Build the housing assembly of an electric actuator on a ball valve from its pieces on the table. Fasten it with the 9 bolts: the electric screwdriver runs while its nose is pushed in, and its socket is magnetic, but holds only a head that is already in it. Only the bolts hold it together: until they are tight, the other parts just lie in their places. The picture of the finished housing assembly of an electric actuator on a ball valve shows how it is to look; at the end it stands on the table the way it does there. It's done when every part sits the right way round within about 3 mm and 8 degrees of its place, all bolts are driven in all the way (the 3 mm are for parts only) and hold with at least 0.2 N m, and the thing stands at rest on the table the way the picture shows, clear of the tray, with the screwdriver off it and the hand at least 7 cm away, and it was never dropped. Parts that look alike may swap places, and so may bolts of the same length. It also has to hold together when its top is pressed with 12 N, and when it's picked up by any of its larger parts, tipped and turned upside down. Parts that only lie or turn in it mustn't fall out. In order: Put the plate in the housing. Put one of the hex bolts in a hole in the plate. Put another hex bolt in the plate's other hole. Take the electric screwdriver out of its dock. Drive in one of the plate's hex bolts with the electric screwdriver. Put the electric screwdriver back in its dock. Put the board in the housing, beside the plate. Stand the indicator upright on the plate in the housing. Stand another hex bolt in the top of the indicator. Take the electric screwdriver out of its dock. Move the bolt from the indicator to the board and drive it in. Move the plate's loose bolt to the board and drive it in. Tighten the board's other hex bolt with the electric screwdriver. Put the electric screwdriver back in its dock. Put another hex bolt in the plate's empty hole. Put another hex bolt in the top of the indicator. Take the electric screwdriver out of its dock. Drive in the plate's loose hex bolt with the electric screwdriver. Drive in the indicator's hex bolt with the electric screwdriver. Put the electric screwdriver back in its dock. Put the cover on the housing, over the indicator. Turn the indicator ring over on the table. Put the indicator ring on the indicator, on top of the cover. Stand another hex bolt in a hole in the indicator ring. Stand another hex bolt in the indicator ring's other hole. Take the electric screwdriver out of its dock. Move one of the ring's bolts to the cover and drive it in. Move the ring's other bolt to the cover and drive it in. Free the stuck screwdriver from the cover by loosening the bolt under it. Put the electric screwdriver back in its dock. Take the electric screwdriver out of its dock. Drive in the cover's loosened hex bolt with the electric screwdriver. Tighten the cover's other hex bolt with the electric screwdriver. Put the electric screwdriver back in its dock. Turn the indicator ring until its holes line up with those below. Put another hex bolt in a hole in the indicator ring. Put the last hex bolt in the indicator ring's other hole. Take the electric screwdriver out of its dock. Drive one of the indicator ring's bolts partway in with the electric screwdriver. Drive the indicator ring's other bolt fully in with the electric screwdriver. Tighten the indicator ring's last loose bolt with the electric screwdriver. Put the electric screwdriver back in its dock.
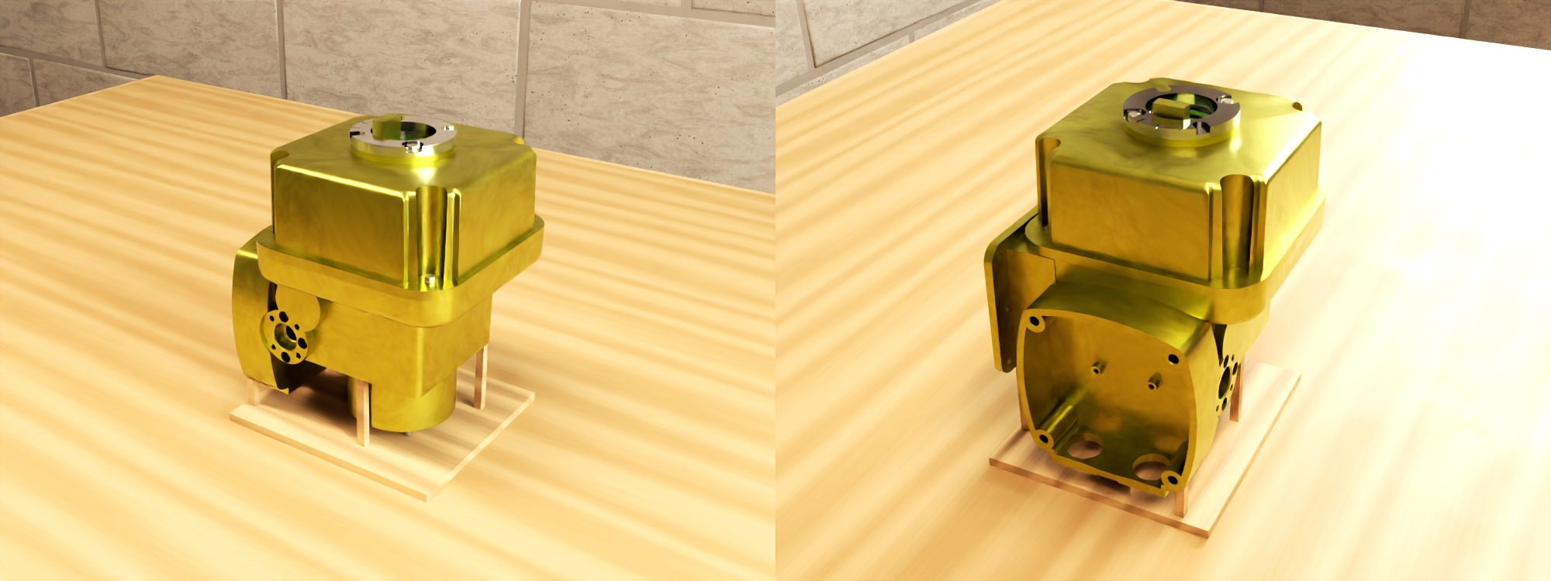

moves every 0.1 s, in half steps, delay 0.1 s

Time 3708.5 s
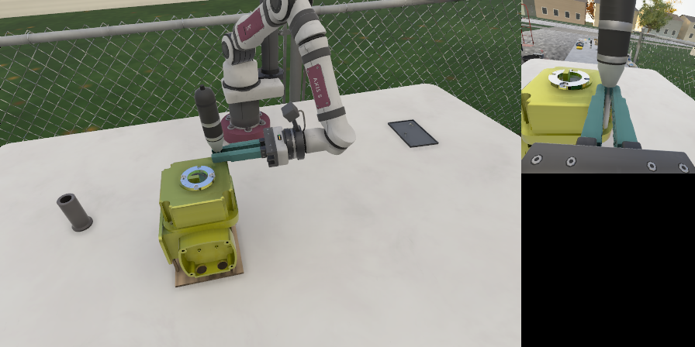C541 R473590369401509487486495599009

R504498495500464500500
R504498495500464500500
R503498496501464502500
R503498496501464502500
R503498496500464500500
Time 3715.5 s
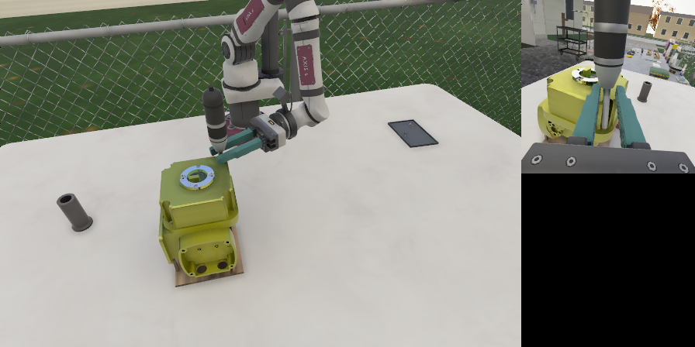C541 R474589368411509455455494589022

R497498504500536500500
R498500505500536500500
R498500505500536500500
R499500503498536501500
R499500503498536501500
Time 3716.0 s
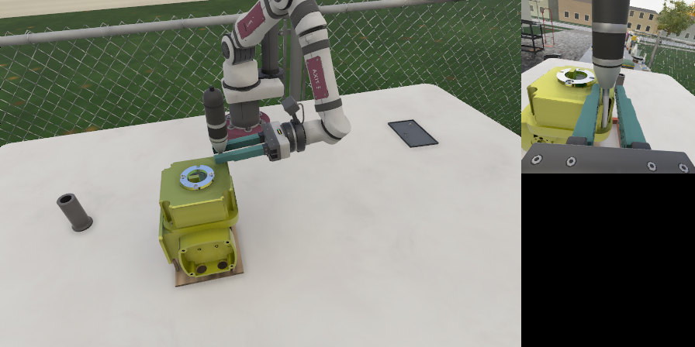C541 R473589369401509487487494599022

R500500504498534501500
R498500505500532500500
R499502503500520500500
hold
hold
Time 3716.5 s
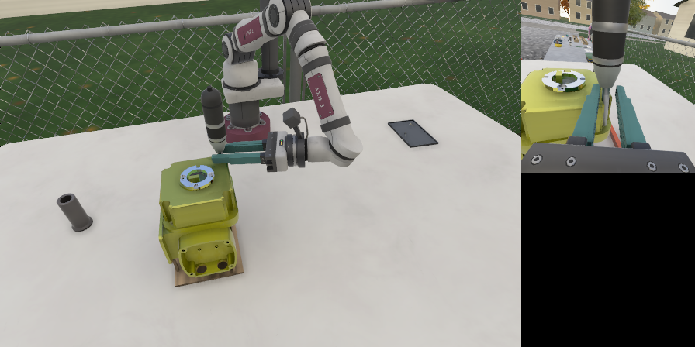C541 R474590370401510513512495599022

R500500500500498500478
hold
hold
hold
hold
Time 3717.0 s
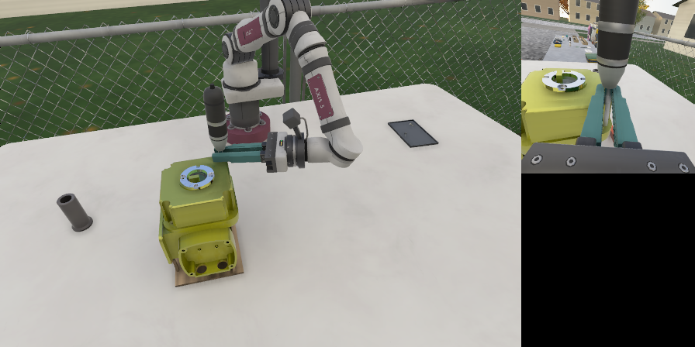C541 R473590370401509512512495599010

hold
hold
hold
R500500500500498500500
R502500499500484500500
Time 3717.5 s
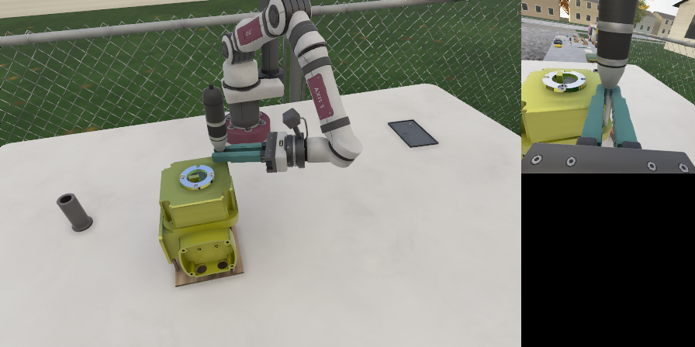C541 R473590370401509512511495599009

R504500498500470500500
R504500498500462500500
R504500498500464500500
R504500498500464500500
R504498498500464500500
